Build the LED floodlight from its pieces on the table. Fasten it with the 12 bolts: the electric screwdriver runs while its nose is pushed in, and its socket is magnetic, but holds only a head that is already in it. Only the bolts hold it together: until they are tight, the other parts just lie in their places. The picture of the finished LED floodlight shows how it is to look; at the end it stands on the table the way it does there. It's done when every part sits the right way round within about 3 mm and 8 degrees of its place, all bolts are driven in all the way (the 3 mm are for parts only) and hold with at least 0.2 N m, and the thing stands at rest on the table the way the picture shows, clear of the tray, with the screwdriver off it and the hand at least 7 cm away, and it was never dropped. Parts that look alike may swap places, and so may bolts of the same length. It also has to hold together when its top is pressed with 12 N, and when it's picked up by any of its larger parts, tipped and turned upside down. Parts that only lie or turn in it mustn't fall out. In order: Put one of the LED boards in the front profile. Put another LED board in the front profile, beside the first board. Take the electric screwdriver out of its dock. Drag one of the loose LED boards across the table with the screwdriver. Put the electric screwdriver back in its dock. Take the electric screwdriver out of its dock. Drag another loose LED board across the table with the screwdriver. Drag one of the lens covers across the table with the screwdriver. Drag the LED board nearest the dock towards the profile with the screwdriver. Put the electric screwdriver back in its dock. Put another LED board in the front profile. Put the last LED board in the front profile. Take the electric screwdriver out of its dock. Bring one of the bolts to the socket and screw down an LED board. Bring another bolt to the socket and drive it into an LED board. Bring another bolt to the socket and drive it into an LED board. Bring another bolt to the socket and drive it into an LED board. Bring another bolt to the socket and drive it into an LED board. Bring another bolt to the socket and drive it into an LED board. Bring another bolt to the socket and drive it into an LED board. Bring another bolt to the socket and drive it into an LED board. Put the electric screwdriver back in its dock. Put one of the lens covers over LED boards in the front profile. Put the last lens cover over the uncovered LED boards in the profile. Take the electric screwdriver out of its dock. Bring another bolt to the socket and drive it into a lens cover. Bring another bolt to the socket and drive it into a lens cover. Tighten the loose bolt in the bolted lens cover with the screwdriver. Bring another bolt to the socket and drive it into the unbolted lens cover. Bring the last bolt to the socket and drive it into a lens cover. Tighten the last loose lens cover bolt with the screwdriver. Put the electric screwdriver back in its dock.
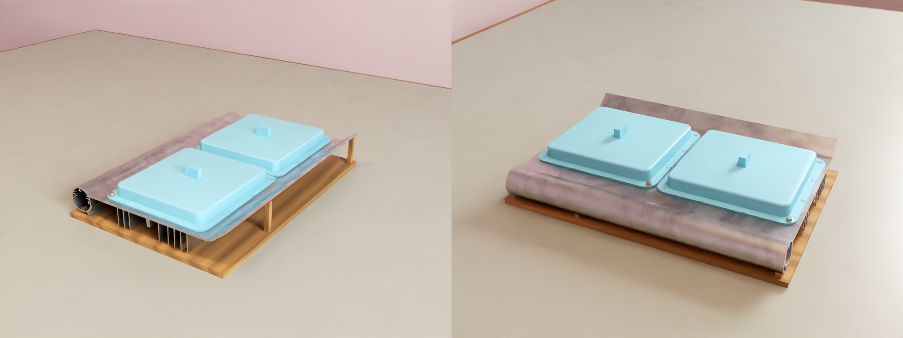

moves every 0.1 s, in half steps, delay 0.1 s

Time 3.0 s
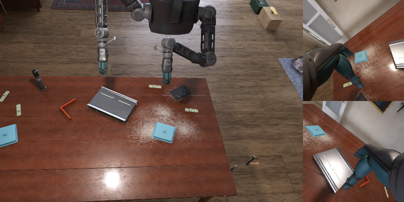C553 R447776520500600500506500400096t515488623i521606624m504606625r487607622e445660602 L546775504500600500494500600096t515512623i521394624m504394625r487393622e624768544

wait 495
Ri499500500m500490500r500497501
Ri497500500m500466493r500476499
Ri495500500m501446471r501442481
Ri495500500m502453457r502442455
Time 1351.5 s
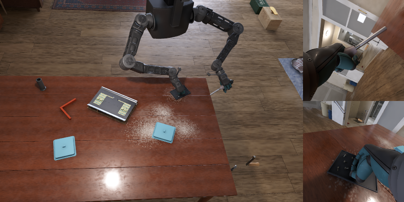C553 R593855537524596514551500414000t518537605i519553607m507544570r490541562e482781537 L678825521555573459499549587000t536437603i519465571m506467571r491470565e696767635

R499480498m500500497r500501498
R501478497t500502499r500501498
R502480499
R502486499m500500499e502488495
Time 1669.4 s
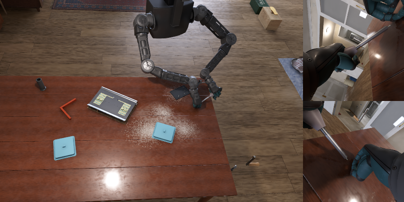C553 R619855504501600500542500409000t517541606i520550607m506545563r490543556e519794544 L663844517558573463492550586000t536437603i520465571m505466571r491469565e685783623

R476442481498502496500m500501499r499500499 L518464508503502496500
R458430468496504493500t503517488i503485488m500501499r500500499e445476475 L519444506501502493500
R441430462497504490500t504519486i504483486 L521426505501504490500
R431442457496504488500i504483487m500500501r500500501 L520416498504506486500
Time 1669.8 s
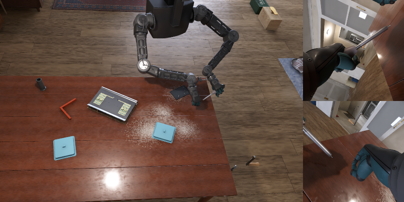C553 R612842499504600498541497409000t517541606i520550607m506546562r490544555e512791540 L667835519561570463496549587000t536437603i520465570m505467570r491469565e688778625

R423468455493506488500t502513492i502489492m500498504r500498503 L510420481507510480500e514460497
R414488451490508490500t501501498i500501498m500498508r500499505 L492432461508512473500
R407498450486506491500t501495500i499508500m500499510r500498507e411492507 L474444439508514468500
R404500452485504492500t501493501i499509501m500500508 L463454427509516466500
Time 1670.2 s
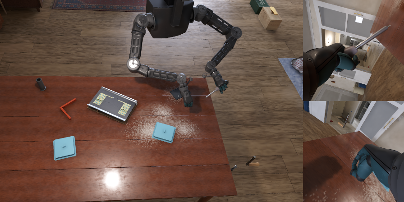C553 R593836487513599490535486408000t517540605i519554607m506544570r490542560e489788539 L667818512570559460514543589000t536437603i520465570m505467570r491469565e690770622

R404504457485504492500t500494501i499506501r500499505 L457456421509516466500r500488487
R405504463483504493500r500499504 L454458423509516466500e464480429
R406500465480504497500 L452460424509516466500r499488487
R407492466479502500500i500501500 L450462425507516467500
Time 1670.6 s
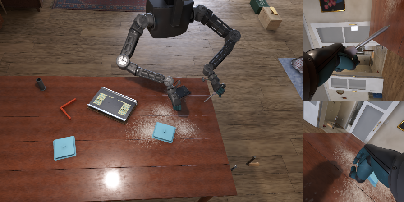C553 R572836479517596477532473409002t517534606i518559608m506544574r490540566e471786545 L658808495579542455534531589000t536437603i520465570m506467570r491469565e682766607

R412482472478500501500e428474523 L447466424507516467500
R421474479479500502500 L443470424509516466500e449476435
R439478483483498502500 L442470422509516466500m500486490
R459486488489498501500 L443472424509516466500
